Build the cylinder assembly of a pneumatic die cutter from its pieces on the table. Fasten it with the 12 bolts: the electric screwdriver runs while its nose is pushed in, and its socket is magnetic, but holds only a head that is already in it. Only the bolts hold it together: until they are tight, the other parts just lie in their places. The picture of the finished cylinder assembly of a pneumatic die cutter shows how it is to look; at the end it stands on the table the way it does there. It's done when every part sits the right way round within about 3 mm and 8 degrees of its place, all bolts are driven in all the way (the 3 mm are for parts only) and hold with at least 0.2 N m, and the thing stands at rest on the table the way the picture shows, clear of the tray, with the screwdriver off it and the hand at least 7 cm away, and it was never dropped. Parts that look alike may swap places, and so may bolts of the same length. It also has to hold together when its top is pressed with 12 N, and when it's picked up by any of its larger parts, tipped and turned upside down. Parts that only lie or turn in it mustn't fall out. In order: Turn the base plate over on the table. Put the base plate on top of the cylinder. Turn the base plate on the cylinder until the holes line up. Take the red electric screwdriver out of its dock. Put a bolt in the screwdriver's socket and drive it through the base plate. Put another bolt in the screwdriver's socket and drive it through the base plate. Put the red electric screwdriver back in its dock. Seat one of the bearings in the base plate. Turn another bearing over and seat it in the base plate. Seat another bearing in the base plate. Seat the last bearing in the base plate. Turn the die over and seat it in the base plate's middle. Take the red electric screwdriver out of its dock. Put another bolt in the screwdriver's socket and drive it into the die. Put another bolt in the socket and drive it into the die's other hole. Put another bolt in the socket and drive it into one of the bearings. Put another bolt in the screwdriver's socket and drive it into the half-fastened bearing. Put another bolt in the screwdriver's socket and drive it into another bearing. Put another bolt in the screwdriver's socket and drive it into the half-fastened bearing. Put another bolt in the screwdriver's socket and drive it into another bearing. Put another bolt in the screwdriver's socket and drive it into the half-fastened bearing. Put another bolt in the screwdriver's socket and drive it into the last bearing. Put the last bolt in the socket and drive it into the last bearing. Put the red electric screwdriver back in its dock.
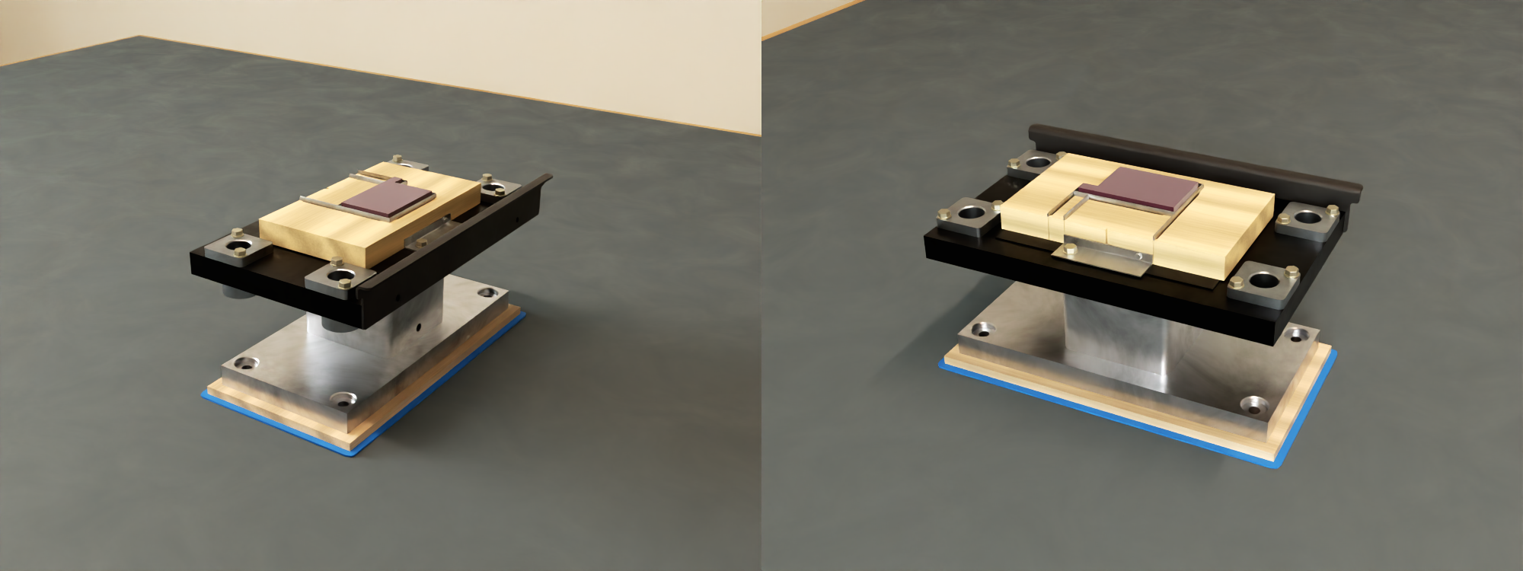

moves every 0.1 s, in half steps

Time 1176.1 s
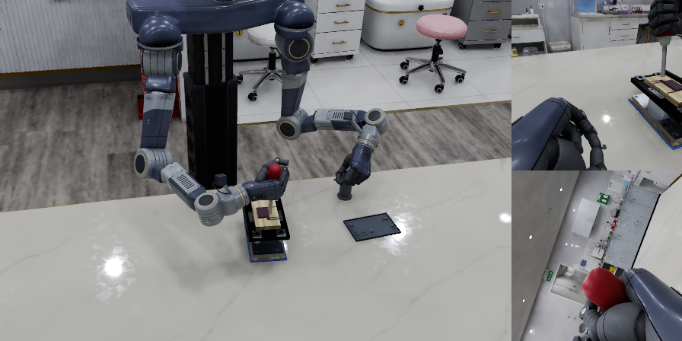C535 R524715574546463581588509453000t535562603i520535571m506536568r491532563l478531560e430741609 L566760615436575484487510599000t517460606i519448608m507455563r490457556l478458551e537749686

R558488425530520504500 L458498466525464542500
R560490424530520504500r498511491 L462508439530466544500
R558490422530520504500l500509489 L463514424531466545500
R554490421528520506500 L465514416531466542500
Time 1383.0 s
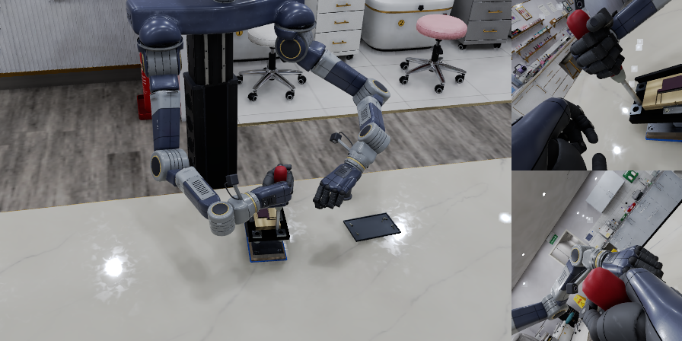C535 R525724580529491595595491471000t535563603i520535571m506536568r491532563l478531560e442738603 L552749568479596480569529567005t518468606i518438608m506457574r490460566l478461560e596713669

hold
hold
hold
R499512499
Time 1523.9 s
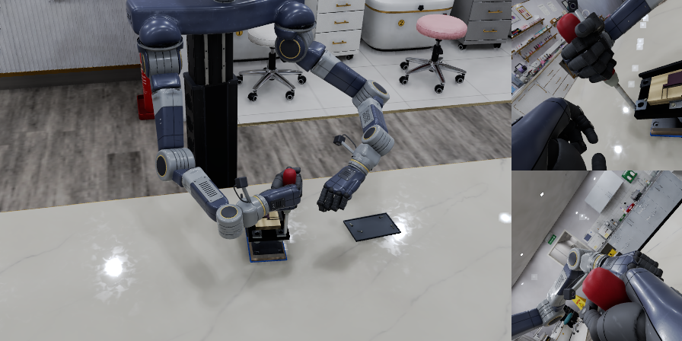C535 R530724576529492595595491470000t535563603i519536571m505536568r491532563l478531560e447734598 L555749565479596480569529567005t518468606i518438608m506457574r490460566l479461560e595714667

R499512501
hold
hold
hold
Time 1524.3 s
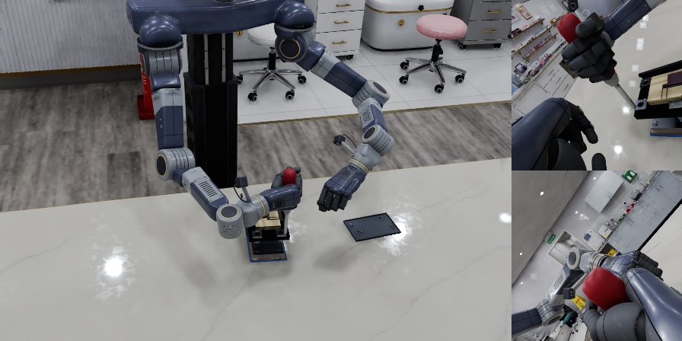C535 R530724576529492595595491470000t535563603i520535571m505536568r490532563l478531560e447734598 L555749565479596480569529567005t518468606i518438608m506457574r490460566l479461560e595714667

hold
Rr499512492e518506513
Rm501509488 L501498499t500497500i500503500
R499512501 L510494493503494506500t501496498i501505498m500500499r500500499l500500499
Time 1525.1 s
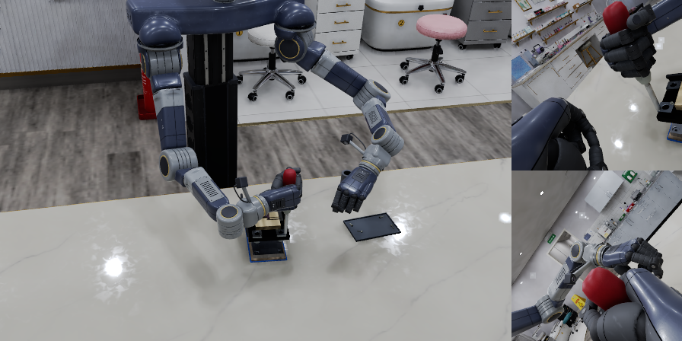C535 R530724576529493595595491471000t535563603i520536571m506536568r491532563l478531560e449735600 L562745559471594483550530581000t519459603i520447604m506457571r490460563l479461557e596712664

L578470445520448531500t499506503i499495504m500500502r500500502l500500502
L575472448520448531500t499506503m500500502r500500502l500500502e506470472
Rm499509488 L569474453520450531500i499495503r500499503
L561480462518448527500m500500502r500500502l500500502
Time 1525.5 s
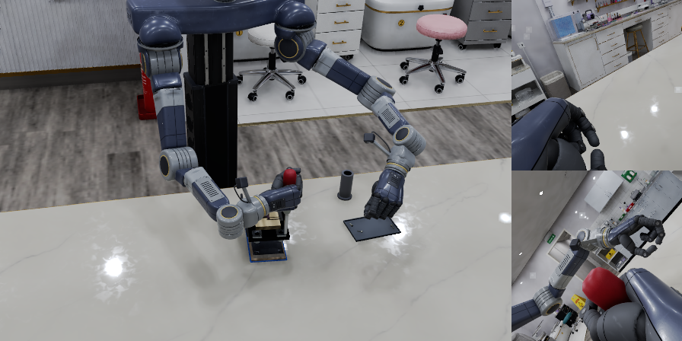C535 R530724576529493595595492470000t535563603i520536571m506536568r491532563l478531560e449735600 L578739548455588483509523597000t518463606i519443608m506457572r490460564l479461558e597706658

R497512500 L551488475518444521500m500500502
L534504500520442514500m500500502e523466523
L518520521520442506500
L503530537518446501500e524470538
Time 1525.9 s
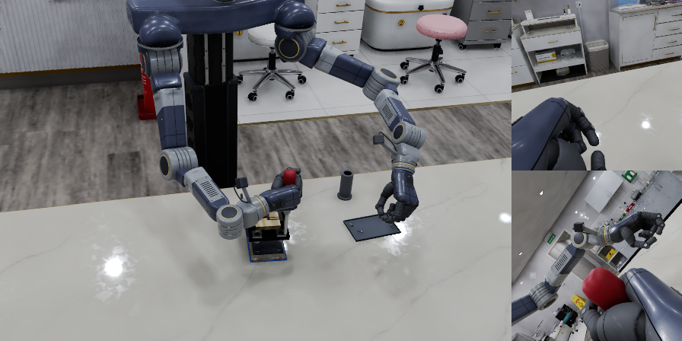C535 R530725576529493595595492470000t535563603i520536571m505536568r491532563l478531560e449735600 L587740547454585476466508594000t517464606i518442608m506457574r490460566l479461560e601699662

L493534541517450500500
L489536542518450499500
L490540547521444496500
L493544552523436494500
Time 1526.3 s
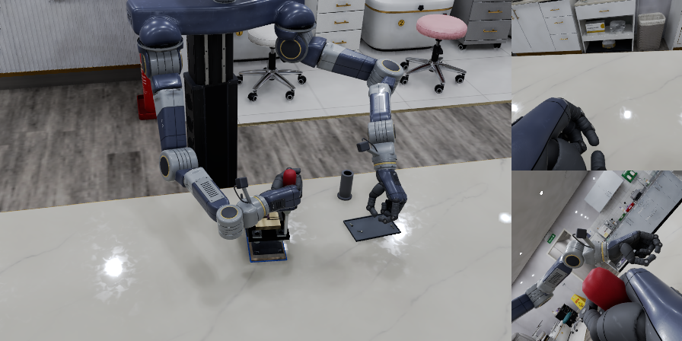C535 R530725576529493595595492471000t535563603i520536571m505536568r491532563l478531560e449735600 L586748556465590472433497574000t517464606i518442608m507457574r490460566l479461560e604696667

L494544554523434494500
R497512500 L494544554524434496500
L496546552524434496500e479524459
L496546552524434496500
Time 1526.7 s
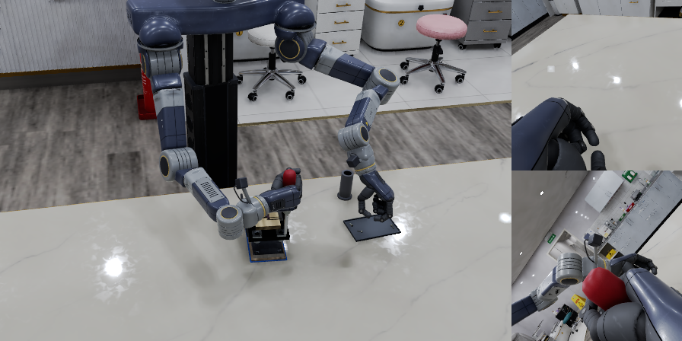C535 R530725576529493595595491471000t535563603i520535571m505536568r491532563l478531560e449735600 L586758568482595474406491532000t517464606i518442608m507457574r490460566l479461560e600702662

L491548551524434496500e470524445
Rm500509488 L489548551525434497500
L489548551525436497500
L491546551524440496500
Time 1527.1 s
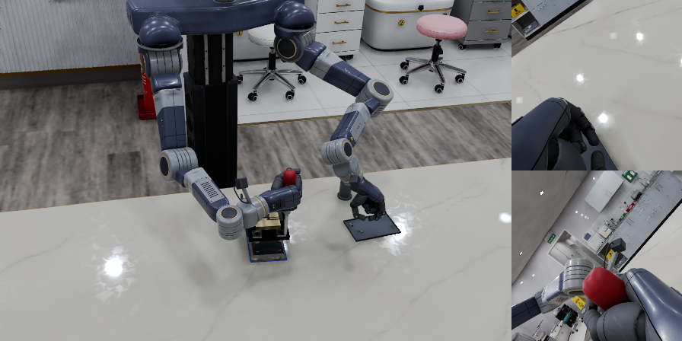C535 R530725576529493595595491471000t535563603i520536571m505536568r491532563l478531560e449735600 L585768579495599485402492483000t517464606i518442608m507457574r490460566l479461560e594708652

Rr498511491 L490546549524442496500e463526463
L491544545521448499500
L496540533516460499500
L500534523510474499500
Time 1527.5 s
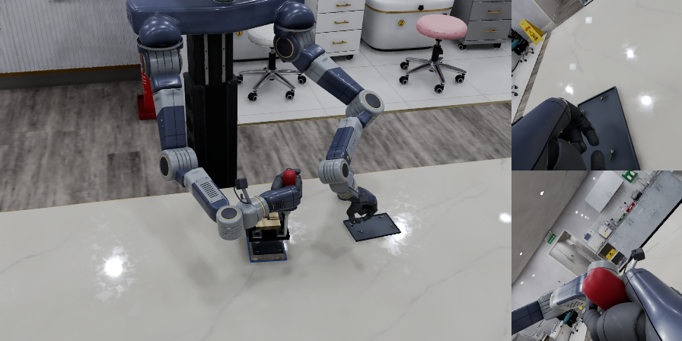C535 R530725576529492595595491471000t535563603i520535571m505536568r490532563l478531560e449735600 L584778589500600498415499447000t517464606i518442608m507457574r490460566l479461560e587714647

R499510501 L499522510506486500500
L499514501
R499512501i503510484r499512492l500509490
hold
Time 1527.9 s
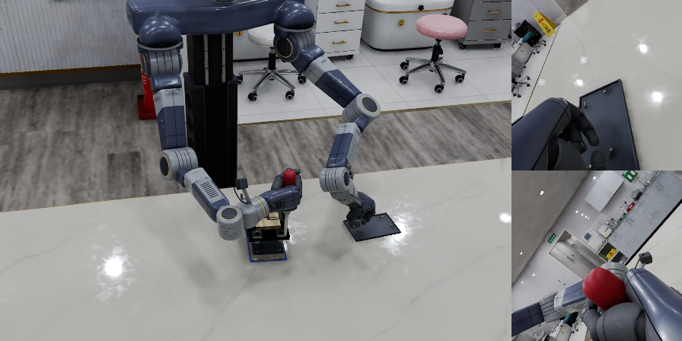C535 R530725576529493596595491471000t535563603i520535571m505536568r491532563l478531560e449735600 L584781590500600501418500442000t517464606i518442608m507457574r490460566l479461560e585715646

hold
hold
hold
hold
hold
Ri502510484
hold
hold
hold
hold
hold
hold
hold
Ri501510484
hold
hold
Rl500509489
hold
hold
Ri503510484
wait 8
Rm500509489
hold
hold
hold
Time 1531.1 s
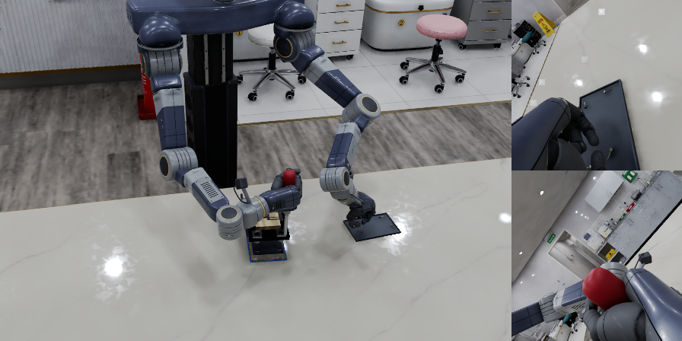C535 R530725576529493595595491471000t535563603i520535571m506536568r491532563l478531560e449735600 L584781590500600501418500442000t517464606i518442608m507457574r490460566l479461560e585715646

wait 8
Rl500509488
hold
hold
hold
hold
R500510500
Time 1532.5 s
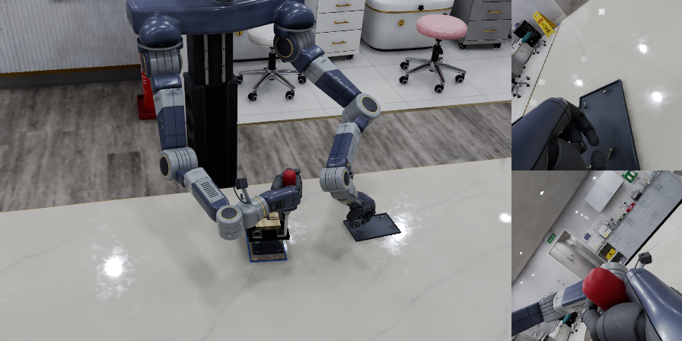C535 R530725576529493595595491471000t535563603i520535571m506536568r491532563l478531560e449735600 L584781590500600501418500442000t517464606i518442608m507457574r490460566l479461560e585715646

R500506500
R499500499
R499490501
R499480504
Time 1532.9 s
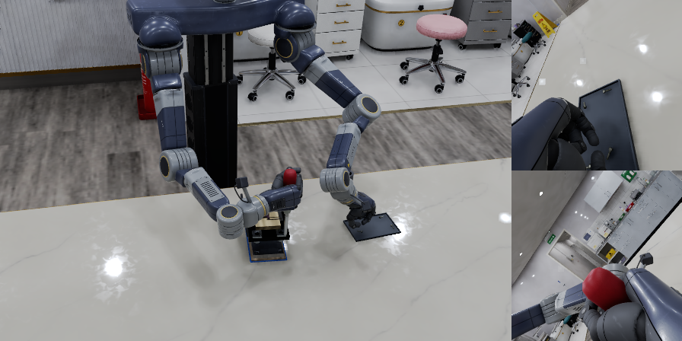C535 R531724576529492595595492470000t535563603i520535571m505536568r491532563l478531560e449735600 L584781590500600501418500442000t517464606i518442608m507457574r490460566l479461560e585715646

R499466504m500509488
R499446504r499512492l501509489
R499440504
R500440503
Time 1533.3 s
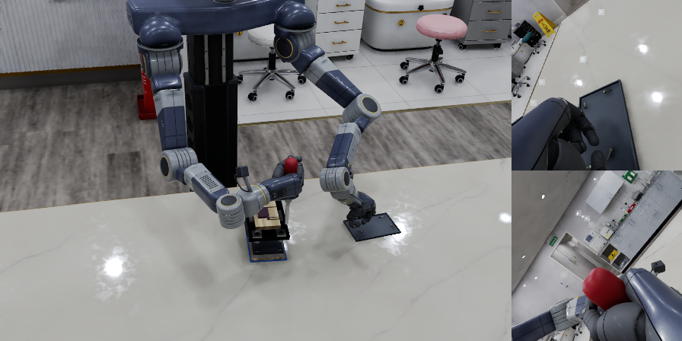C535 R531714576529490595595492470000t535563603i520536571m505536568r491532563l478531560e449735600 L584781590500600501418500442000t517464606i518442608m507457574r490460566l479461560e585715646

R500452500
R499468499
R497482500
R497492503
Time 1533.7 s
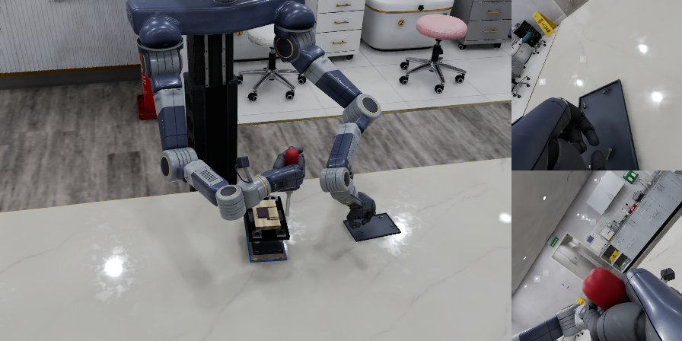C535 R531708576529490595595492470000t535563603i520536571m505536568r491532563l478531560e450734599 L584781590500600501418500442000t517464606i518442608m507457574r490460566l479461560e585715646

hold
hold
hold
Rl500509489
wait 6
Rr498511492
hold
hold
Ri502510484
hold
hold
hold
hold
Rr499511491
hold
Re490494490
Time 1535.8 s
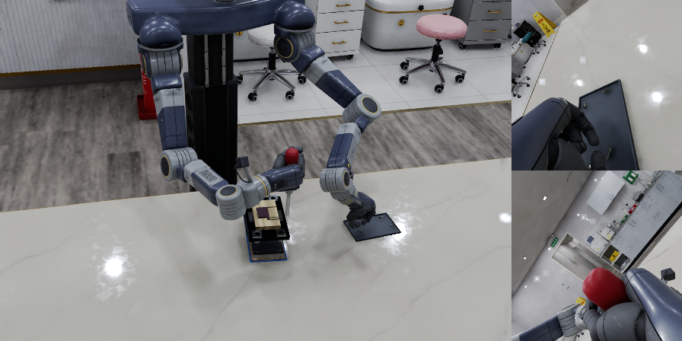C535 R531708576529489595595492470000t535563603i520536571m505536568r490532563l478531560e450734599 L584781590500600501418500442000t517464606i518442608m507457574r490460566l479461560e585715646

Re477492483
Re472488477
Re470486476
Rr499512492e470484476
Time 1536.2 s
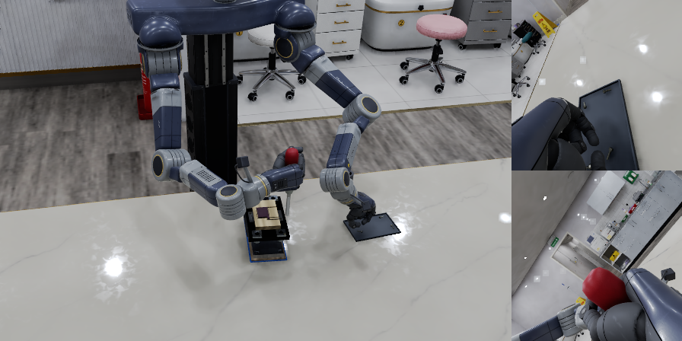C535 R531708576529490595595492470000t535563603i520535571m505536568r491532563l478531560e444732595 L584781590500600501418500442000t517464606i518442608m507457574r490460566l479461560e585715646

Re470482476
Re472480474
Re472478474
Re475476474
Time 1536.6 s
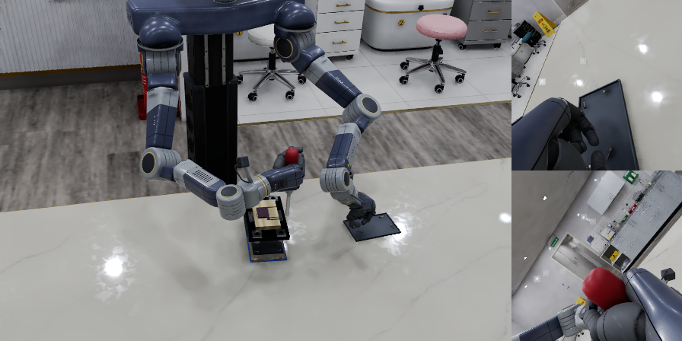C535 R531708576529489595595492470000t535563603i520536571m505536568r491532563l478531560e438729590 L584781590500600501418500442000t517464606i518442608m507457574r490460566l479461560e585715646

Re477476477
hold
hold
Rm499509488
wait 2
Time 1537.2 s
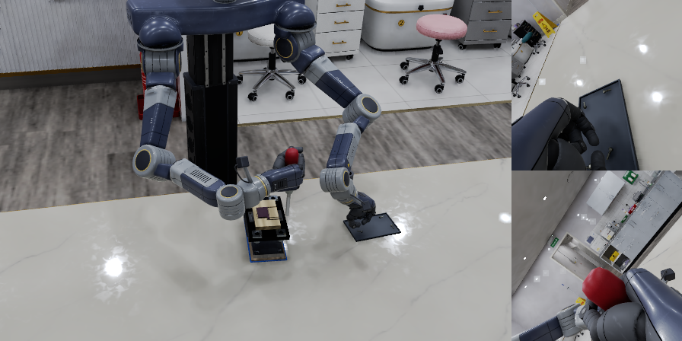C535 R531708576529490595595492470000t535563603i520536571m505536568r491532563l478531560e434726588 L584781590500600501418500442000t517464606i518442608m507457574r490460566l479461560e585715646

hold
Rm500509488
hold
Le504484490
Le511464480
Le514452475
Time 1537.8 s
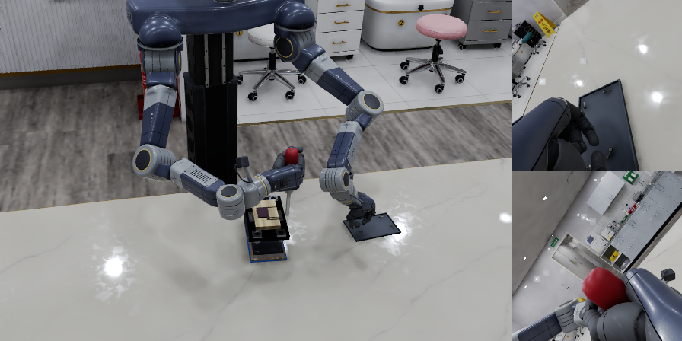C535 R531708576529490595595492470000t535563603i520536571m505536568r491532563l478531560e435726588 L584781590500600501418501442000t517464606i518442608m507457574r490460566l479461560e586712644

Le514448472
L497498503500500500500e510446470
Le506446469
Rm501509488 Le500448469
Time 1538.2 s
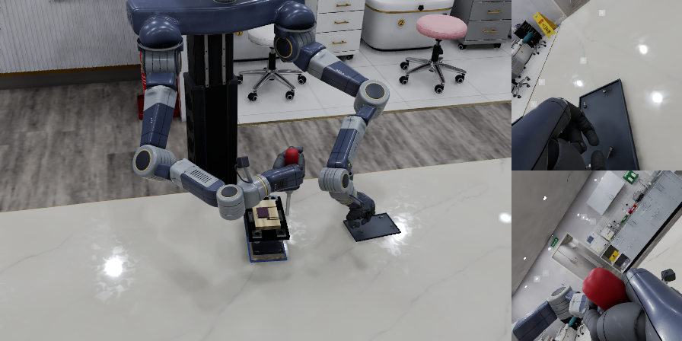C535 R531708576529489595595492470000t535563603i520536571m505536568r491532563l478531560e435726588 L584781590501600501418501442000t517464606i518442608m507457574r490460566l479461560e589700639

Rr499511491 Le497464477
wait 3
Rm500509488
hold
hold
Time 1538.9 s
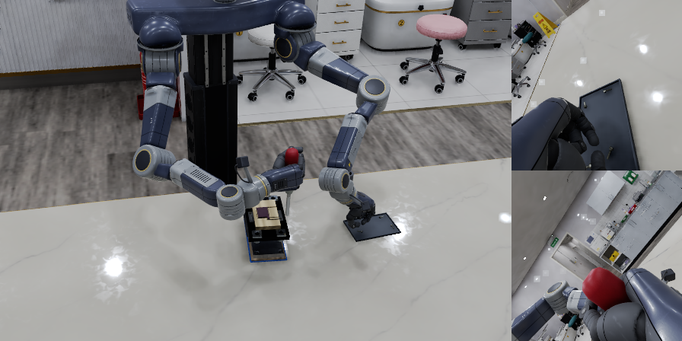C535 R531708576529490595595492470000t535563603i520536571m506536568r491532563l478531560e435726588 L584781590500600501418501442000t517464606i518442608m507457574r490460566l479461560e589695636

Rr499512492
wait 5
Rm499509488
hold
hold
hold
hold
Rm500509488
hold
hold
L500502500500496500500
L499506499500490500500
L497508500500486500500
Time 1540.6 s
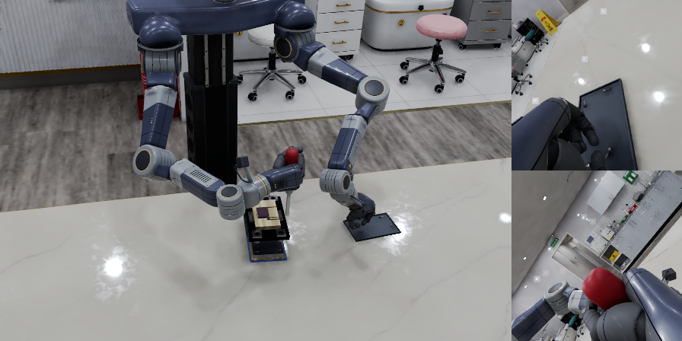C535 R531708576529490595595492470000t535563603i520536571m505536568r491532563l478531560e435726588 L584782590500600501420501439000t517464606i518442608m507457574r490460566l479461560e588696636

L496510501500486500500
L496510501499486499500
L499510501499484499500
Rm501509488 L499510501500484500500
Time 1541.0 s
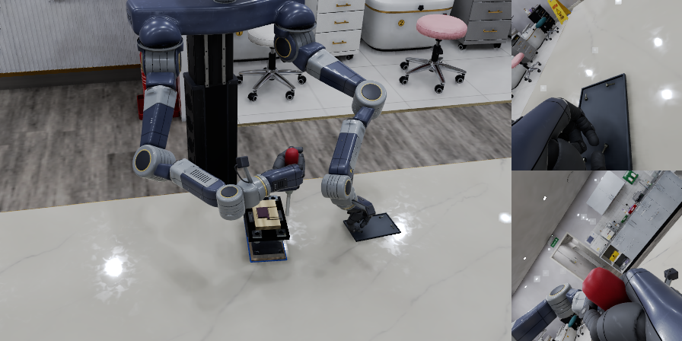C535 R531708576529490595595492470000t535563603i520536571m505536568r491532563l478531560e434726588 L583785589501600501428501431000t517464606i518442608m507457574r490460566l479461560e586699635

L499510501500486500500
L497508500500490500500
L499506501500494500500
L499504501
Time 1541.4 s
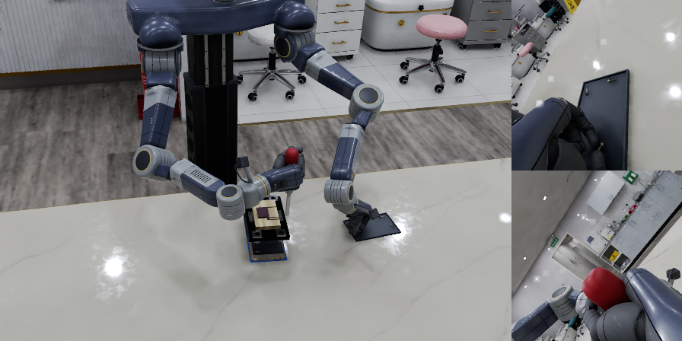C535 R531708576529490595595492470000t535563603i520536571m506536568r491532563l478531560e434726588 L583787589500600501434501425000t517464606i518442608m507457574r490460566l479461560e584701634

Rm500509488 L499504501
L497504503
L497504503
L497506503
L499498501
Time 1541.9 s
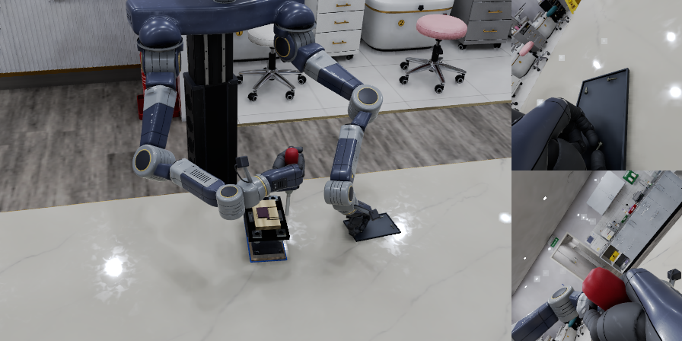C535 R531708576529490595595492470000t535563603i520536571m506536568r491532563l478531560e435726588 L583788589501600501434501425000t518464606i519442607m507457574r490460566l479461560e584701634

hold
hold
Rm499509488
hold
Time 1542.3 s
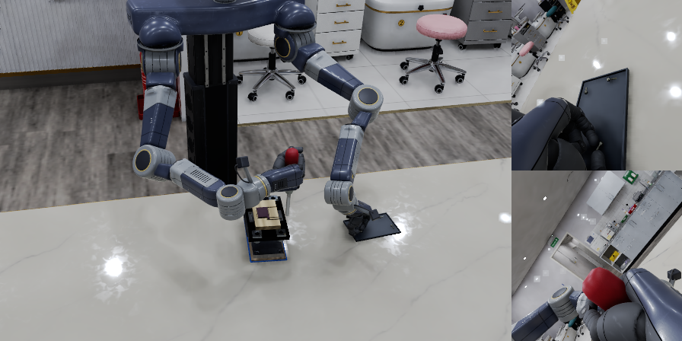C535 R531708576529490595595492470000t535563603i520535571m505536568r490532563l478531560e435726588 L583787589500600501434501425000t518464606i518442608m507457574r490460566l479461560e584701634

Rr498511491
hold
hold
hold
Rm500509488
hold
Lt500501501
hold
Rr499512492
hold
Rm501509488
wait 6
Rm500509488
Rr499511491
L497500503
L497504503
L499506501t500496500i501505500
L499506501
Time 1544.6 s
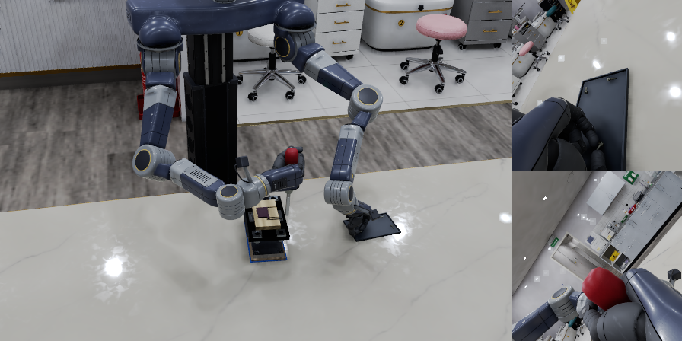C535 R531708576529490595595492470000t535563603i520535571m506536568r491532563l478531560e435726588 L583787589501600501434501425000t518462606i519444608m506457574r490460566l479461560e584702634

Rr499512492
Rm499509488 L499506501500500500500t500497500i500504500
Lt500501500i500500501
Lt500499498i500502499m500500499r500500499l500500499
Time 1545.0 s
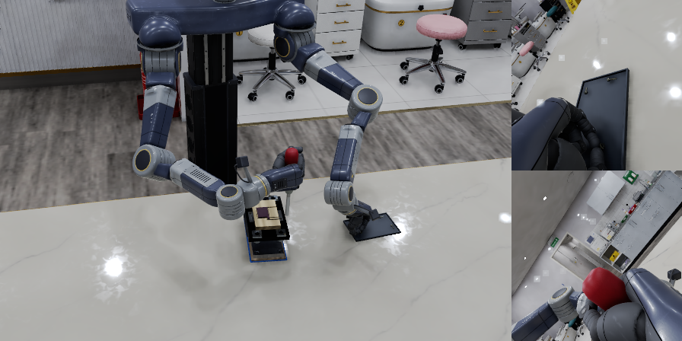C535 R531708576529490595595492470000t535563603i520536571m505536568r491532563l478531560e435726588 L583788589501600501434501425000t518461606i519447607m506457574r490460566l479461560e584702634

Lt500497497i500503498m500500497r500500497l500500497
Li500504498l501500497
Lt501496498m500500497r500500497
Rm500509488 L497502503m500500497r500500497l501499498
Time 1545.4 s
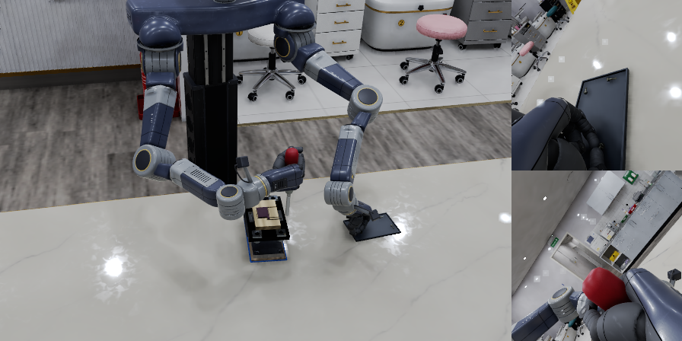C535 R531708576529490595595492470000t535563603i520536571m505536568r491532563l478531560e435726588 L583788589501600501434501425000t518461605i519447606m507457570r490460563l479461557e584702634

L497500503m500500497l500500498
L497498503t500497499i500502500m500500497r500500497l500500498
L497494503m500500497l500500498
L499488501r500499498
